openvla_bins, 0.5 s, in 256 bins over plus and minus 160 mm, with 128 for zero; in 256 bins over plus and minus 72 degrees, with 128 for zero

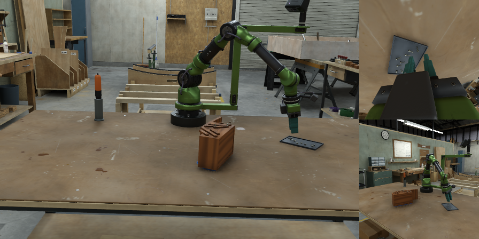R 478 38 1521, 19 90 38, 9 -41 91, 26. Camera 473, 3 -96 -26

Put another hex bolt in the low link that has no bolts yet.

130 138 133 128 128 128 70
